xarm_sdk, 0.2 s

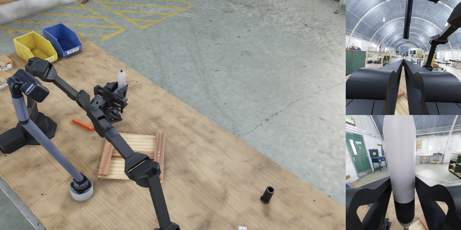R 292 42 445, 97 22 -1, 22 -97 0, 32. L 279 46 247, 10 -95 28, -99 -9 5, 2. Camera -453 -778 1339, 59 43 -69, 66 -74 10
right.set_servo_cartesian([292.4, 42.5, 445.3, -170.7, -89.3, 3.6])
right.set_gripper_position(412)
left.set_servo_cartesian([279.4, 45.7, 247.1, 9.3, -73.4, 86.3])
left.set_gripper_position(23)

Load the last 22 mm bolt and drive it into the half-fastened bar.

right.set_servo_cartesian([292.4, 42.5, 445.3, -180.1, -89.3, 12.9])
right.set_gripper_position(283)
left.set_servo_cartesian([279.2, 45.9, 256.4, 8.9, -73.4, 86.5])
left.set_gripper_position(0)
